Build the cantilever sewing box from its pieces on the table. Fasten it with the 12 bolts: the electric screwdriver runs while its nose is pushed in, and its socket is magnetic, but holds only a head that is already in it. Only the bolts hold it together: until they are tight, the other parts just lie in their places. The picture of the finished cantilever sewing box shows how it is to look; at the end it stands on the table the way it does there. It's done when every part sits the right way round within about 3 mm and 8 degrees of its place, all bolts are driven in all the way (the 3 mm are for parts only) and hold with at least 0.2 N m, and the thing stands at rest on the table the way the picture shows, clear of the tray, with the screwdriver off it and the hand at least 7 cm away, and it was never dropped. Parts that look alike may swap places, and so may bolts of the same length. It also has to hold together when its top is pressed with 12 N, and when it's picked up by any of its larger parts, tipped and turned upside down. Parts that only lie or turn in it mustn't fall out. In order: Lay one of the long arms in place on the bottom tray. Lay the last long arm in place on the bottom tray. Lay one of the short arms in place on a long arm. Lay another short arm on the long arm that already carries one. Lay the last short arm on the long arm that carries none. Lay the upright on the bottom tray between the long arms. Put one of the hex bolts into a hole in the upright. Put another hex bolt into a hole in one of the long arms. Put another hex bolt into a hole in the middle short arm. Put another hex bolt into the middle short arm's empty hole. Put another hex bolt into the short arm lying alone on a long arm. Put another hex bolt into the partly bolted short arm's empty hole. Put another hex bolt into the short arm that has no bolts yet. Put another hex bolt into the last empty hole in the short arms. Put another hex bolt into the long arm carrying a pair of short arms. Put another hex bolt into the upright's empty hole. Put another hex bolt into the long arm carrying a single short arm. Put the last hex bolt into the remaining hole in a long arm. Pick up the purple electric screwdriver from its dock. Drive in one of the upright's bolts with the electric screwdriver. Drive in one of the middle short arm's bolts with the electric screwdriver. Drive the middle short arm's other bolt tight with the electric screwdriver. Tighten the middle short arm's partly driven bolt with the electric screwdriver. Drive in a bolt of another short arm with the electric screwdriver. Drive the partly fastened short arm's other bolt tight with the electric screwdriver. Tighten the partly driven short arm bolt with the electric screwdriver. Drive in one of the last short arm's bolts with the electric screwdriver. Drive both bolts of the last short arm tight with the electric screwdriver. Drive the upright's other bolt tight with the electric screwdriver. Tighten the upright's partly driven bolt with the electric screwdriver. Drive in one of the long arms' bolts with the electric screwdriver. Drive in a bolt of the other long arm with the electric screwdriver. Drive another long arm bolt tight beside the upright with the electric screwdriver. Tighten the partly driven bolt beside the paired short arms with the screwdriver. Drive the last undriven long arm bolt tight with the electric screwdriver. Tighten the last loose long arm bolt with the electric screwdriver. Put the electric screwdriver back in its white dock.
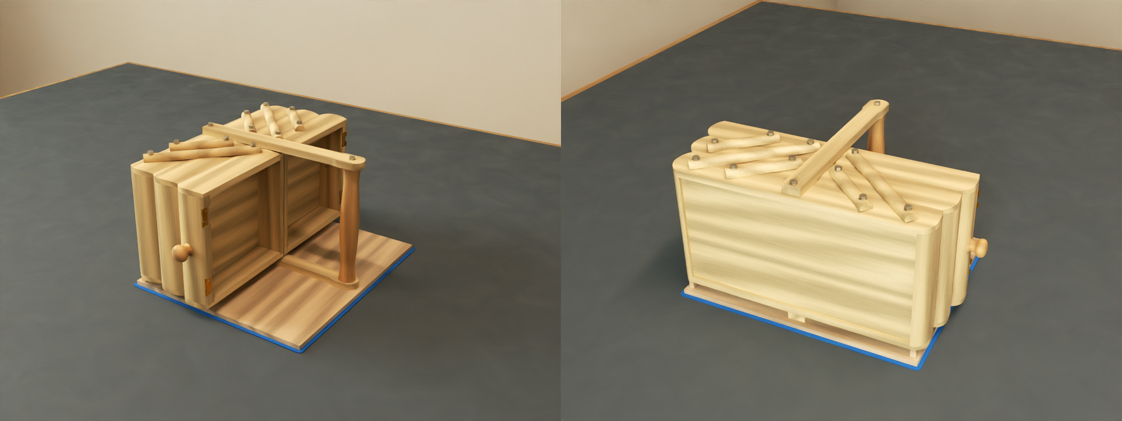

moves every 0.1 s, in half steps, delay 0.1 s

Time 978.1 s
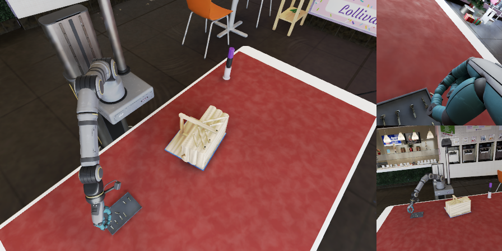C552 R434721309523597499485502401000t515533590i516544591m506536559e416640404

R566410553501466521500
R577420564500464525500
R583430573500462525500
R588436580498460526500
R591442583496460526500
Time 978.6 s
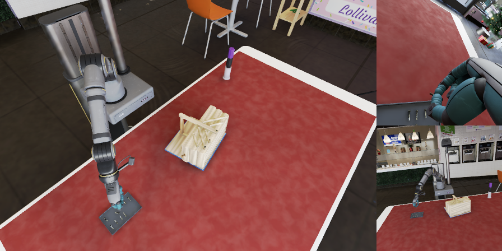C552 R449703323506600502512501401000t515533590i516544591m506536559e422625415

R593448584494460525500
R595456584494460523500
R595462584493460523500
R597466587491460522500
R598468589488460524500
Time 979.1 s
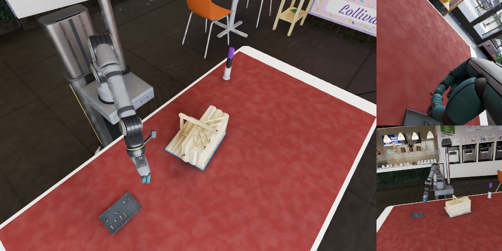C552 R469692341487599495542501409000t515533590i516544591m506536559e429615429

R598472591488460524500
R597476593487460522500
R595480592485460519500
R593486592483460519500
R590492587482460516500
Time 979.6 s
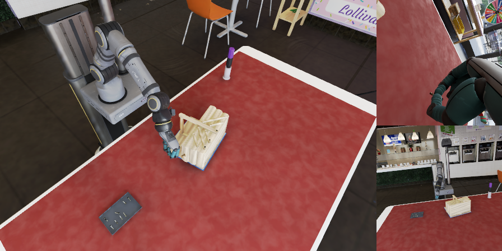C552 R491686362475594478568501427000t515533590i516544591m506536559e434610442

R586494580482462514500
R577496574483464512500
R572500570483468512500
R568504570483468510500
R563506564484470508500
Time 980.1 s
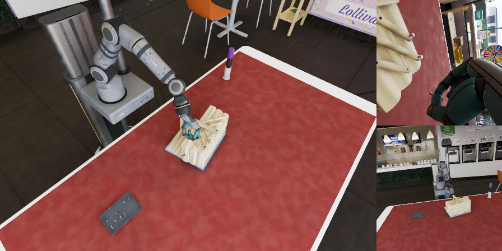C552 R509685379474586457586501449000t515533590i516544591m506536559e439610450

R558508559484470507500
R553510556484472507500
R548514550484474507500
R541518543485474505500
R535522535487478503500e519512517
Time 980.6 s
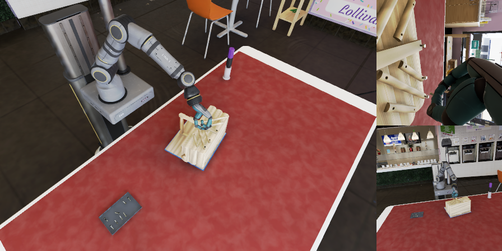C552 R522687392480578441595501469000t515533590i516544591m506536559e443612456

R525526524489482502500
R517524514
hold
R502504500498498500500
hold
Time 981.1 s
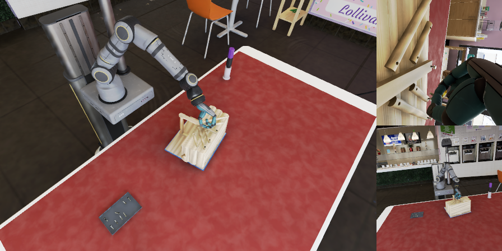C552 R527691396486574435598500479000t515533590i516544591m506536559e447614459

hold
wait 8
R499500498498500501500
R500502498491500502500
R500502500485500503500
R501502502483500504500
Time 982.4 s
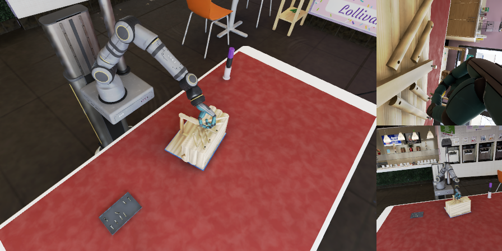C552 R527691396486573433598500479000t515533590i516544591m506536559e448615460

R500502502483500504500
R500502502483500504500
R500502500483502504500
R500502502483502504500
R500502502483500504500
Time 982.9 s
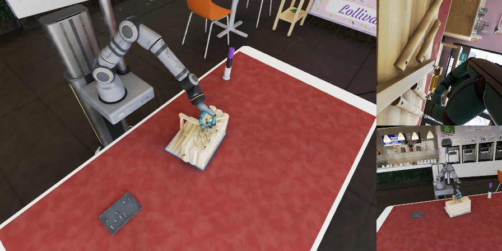C552 R527692396483562424598501479000t515533590i516544591m506536559e451617465

R500502500483500504500
R500504502483500504500
R500504500483500502500
R500504502481500504500
R500504500483500504500
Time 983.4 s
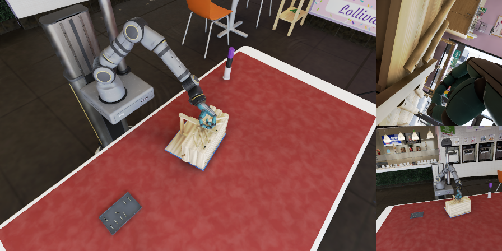C552 R528692397482551416598501479000t515534590i516544591m506536559e453619468

R500504500483500504500
R500502500483500504500
R500504502483500502500
R500508502485500503500
R500510502
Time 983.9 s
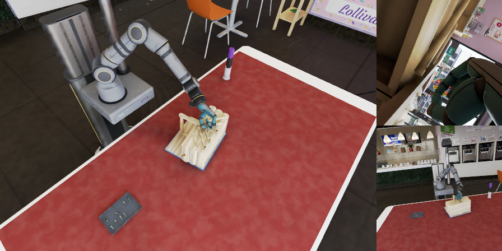C552 R528693397480538410598501479000t515534590i516544591m506536559e456623471

hold
hold
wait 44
R499500498
R499506498
R497512497
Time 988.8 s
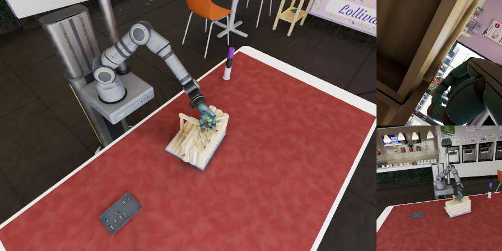C552 R528694397480535408598500479000t515534590i516544591m506536559e458624472

R499510498
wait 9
R499498498
hold
hold
hold
R499500498
hold
hold
hold
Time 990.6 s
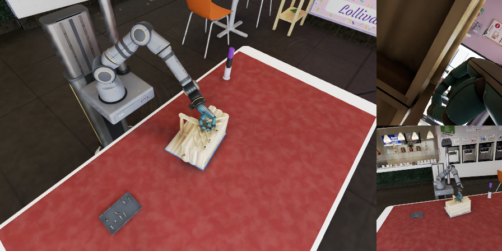C552 R528695397480535408598500479000t515534590i516544591m506536559e458625472

R499498498
hold
hold
R499500498
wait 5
R499500498
R499502498
R499504498
hold
hold
hold
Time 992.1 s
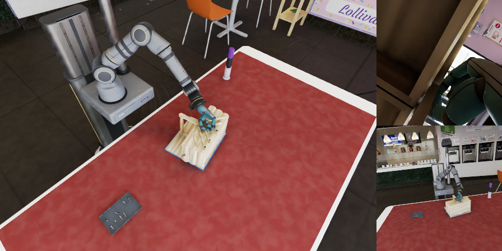C552 R527696397480535408598500479000t515534590i516544591m506536559e459626472

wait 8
R500500498
R500502498
hold
R499502498
hold
hold
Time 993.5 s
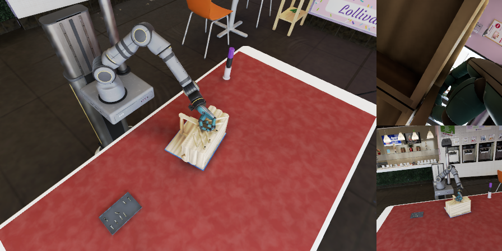C552 R528696397480535408598500479000t515534590i516544591m506536559e459626472

hold
hold
hold
hold
hold
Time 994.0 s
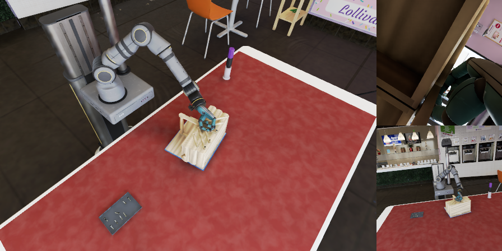C552 R528696397480535408598500479000t515534590i516544591m506536559e459626472

hold
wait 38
Ri500499500
Rt500499500i500501500
Rt500498500i500502500
Rt500497500i500503500
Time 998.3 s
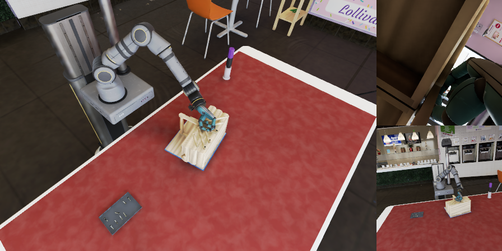C552 R528696397480535408598500479000t515533590i516544591m506536559e459626472

Rt500496500i499506500m500500501
Rm500500503
hold
hold
Rm499500501
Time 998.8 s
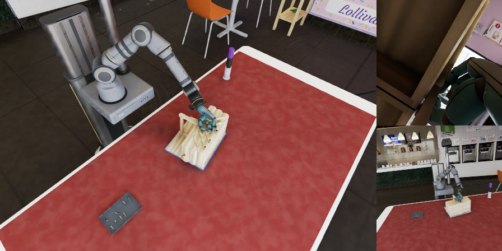C552 R528696397480535408598500479001t515529590i515550591m506536561e459626472

hold
Rm500500501
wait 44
R499496504
R501488513
R503474521
R503452521
R493438511507510497500
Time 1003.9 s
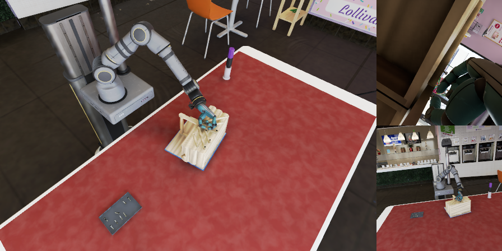C552 R528694399480535408598500479002t515529590i515551591m506536562e458625472

R473438485521530489500
R450450461533550481500t500499500
R431466443541564473500
R417480435542568469500
R408494429540570462500
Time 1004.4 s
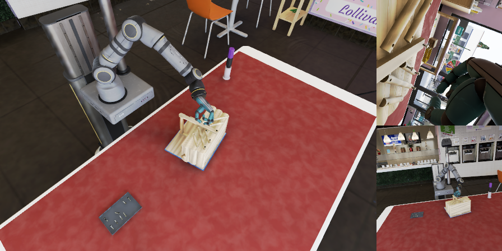C552 R520683395463552423589496455002t515528590i515551591m506536562e451617467

R403504426536570459500
R397512422531570456500
R393520421526570453500
R393526423518570449500
R392532425512570447500
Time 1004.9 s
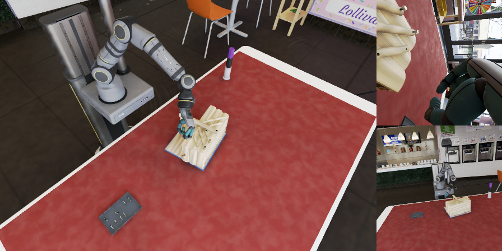C552 R498686380455582466550491414003t515528590i515551591m506536562e446613458

R394538428509568447500
R393546431502568447500
R396554434498566448500
R403566440491564451500
R411578442486562454500
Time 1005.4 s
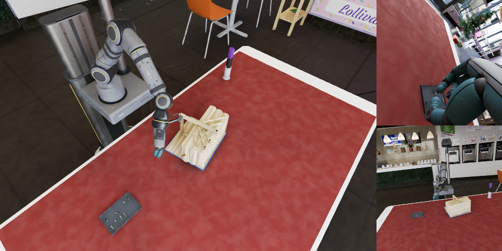C552 R475695365482598489493487401003t515528590i515551591m506536562e443613451

R420590448483560457500
R430602457482554463500
R442606466483546469500
R458600476485536478500
R475588484487524485500
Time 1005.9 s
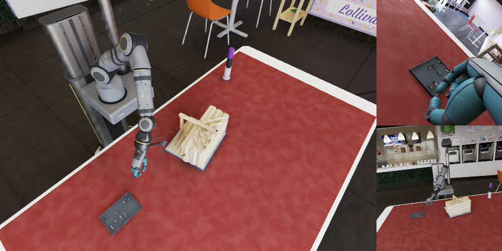C552 R458716354507598480447486416003t515528590i515551591m506536562e455624446

R488570491
R495548497497504497500
R498524500
hold
hold
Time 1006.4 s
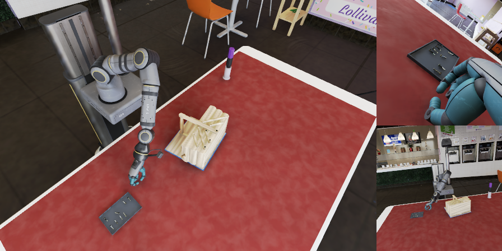C552 R455731351511596473437486423003t515528590i515551591m506536562e464638444

hold
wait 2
B500498500
B500490500
B500476500
R497502495 B500462500
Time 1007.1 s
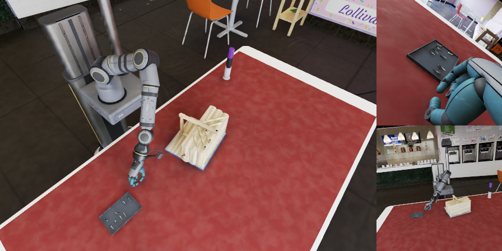C552 R454731350511596473438486423003t515528590i515551591m506536562e463639443

B500450500
B500442500
B500439500
B500440500
B500445500
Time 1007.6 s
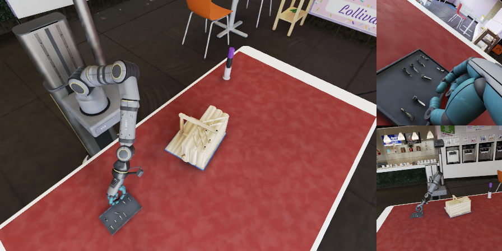C552 R434731329511596473437486423003t515528590i515551591m506536562e446639424

B500454500
B500467500
B500483500
hold
hold
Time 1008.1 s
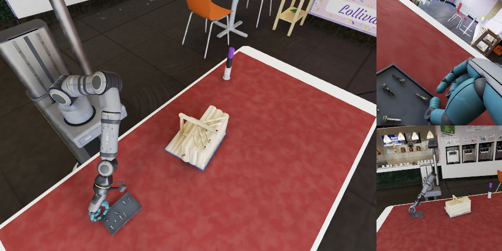C552 R422731315511596473437486423003t515528590i515551591m506536562e432639408

hold
hold
hold
hold
hold
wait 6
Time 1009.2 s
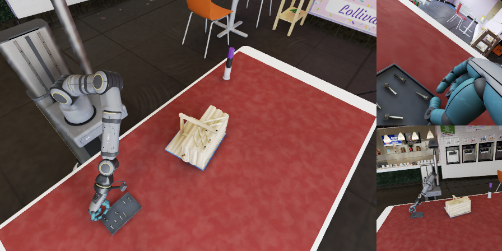C552 R423731316511596473437486423003t515528590i515551591m506536562e432639409

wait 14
R504502493500498500500
R510508484500494500500
R513514480
R512522484500494498500
R507520489
hold
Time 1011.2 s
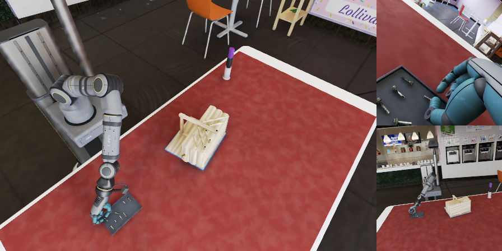C552 R425733313512596474440486421003t515528590i515551591m506536562e432641406

hold
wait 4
R500500500
R500502500
R500504500
R500504500
